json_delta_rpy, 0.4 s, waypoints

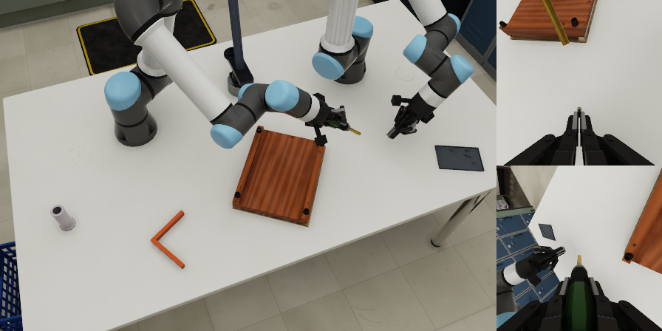R 420 155 209, -1 71 -70, -43 -64 -64, 28. L 449 377 95, 0 -51 -86, -91 36 -22, 2. Camera 1102 -385 1228, -52 19 -83, 35 94 0

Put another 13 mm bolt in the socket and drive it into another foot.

{"right": {"position": {"x": 0.0, "y": -0.2, "z": 0.0}, "rotation": {"roll": 0.4, "pitch": -0.1, "yaw": 0.0}, "grip": 0.00}, "left": {"position": {"x": -22.4, "y": -53.1, "z": -2.5}, "rotation": {"roll": -2.6, "pitch": 13.5, "yaw": 19.8}, "grip": 0.00}}
